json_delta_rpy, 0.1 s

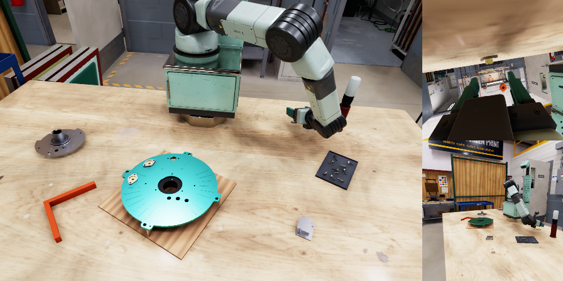R 3 364 53, -90 -21 -38, 23 -97 -1, 64. Camera 916 107 600, -78 -6 -62, -11 99 3

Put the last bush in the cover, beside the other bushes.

{"arm": {"position": {"x": 0.1, "y": -0.1, "z": -2.0}, "rotation": {"roll": 0.0, "pitch": 0.0, "yaw": -0.5}, "grip": 0.27}}
